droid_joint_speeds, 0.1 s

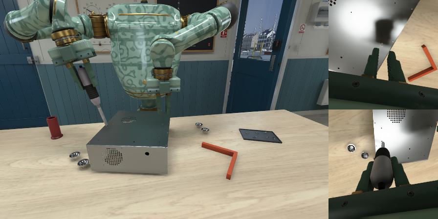R joints 83 51 -78 104 -119 101 21, 468 -204 271, -1 25 -97, -1 97 25, 31. L joints 96 13 -114 88 114 -78 98, 463 36 162, 1 0 -100, -1 100 0, 18. Torso joints 371. Base. Camera 981 -32 364, -93 13 -35, 14 99 -1

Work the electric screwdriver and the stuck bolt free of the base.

[0.00, 0.00, 0.00, 0.00, 0.00, 0.00, 0.00, 1.00, 0.00, 0.00, 0.00, 0.00, 0.00, 0.00, 0.00, 0.84, 0.000, 0.000, 0.000, 0.00]
